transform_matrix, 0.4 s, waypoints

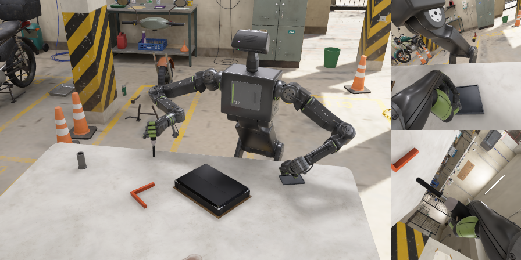R 532 -365 289, 59 -81 -5, 81 59 1, 0, tips 35 63 103, 20 37 69, 5 35 69, -9 32 64, -22 32 60. L 195 303 31, -34 10 -93, 60 79 -13, 0, tips 18 -40 106, 19 -52 108, 7 -45 64, -10 -43 57, -22 -42 51. Base. Camera 1828 588 1147, -79 -40 -47, -45 89 -1
right matrix: -0.021 0.808 0.589 0.532 0.052 0.589 -0.807 -0.365 -0.998 0.014 -0.054 0.289; gripper: 0.000; thumb: 0.035 0.063 0.103; index: 0.020 0.037 0.069; middle: 0.005 0.035 0.069; ring: -0.009 0.032 0.064; little: -0.022 0.032 0.060
left matrix: -0.721 0.604 -0.340 0.195 0.610 0.786 0.103 0.303 0.330 -0.133 -0.935 0.031; gripper: 0.000; thumb: 0.018 -0.040 0.106; index: 0.019 -0.052 0.108; middle: 0.007 -0.045 0.064; ring: -0.010 -0.043 0.057; little: -0.022 -0.042 0.051
base: 0.000 0.000 0.000

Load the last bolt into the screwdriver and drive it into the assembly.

right matrix: -0.102 0.763 0.638 0.563 0.236 0.642 -0.729 -0.281 -0.966 0.076 -0.246 0.268; thumb: 0.035 0.065 0.102; index: 0.020 0.045 0.058; middle: 0.005 0.047 0.059; ring: -0.010 0.042 0.049; little: -0.020 0.041 0.052
left matrix: -0.857 0.179 -0.482 0.270 0.258 0.961 -0.102 0.276 0.445 -0.212 -0.870 0.045; thumb: 0.021 -0.058 0.094; index: 0.023 -0.035 0.095; middle: 0.007 -0.045 0.063; ring: -0.010 -0.043 0.056; little: -0.022 -0.042 0.050
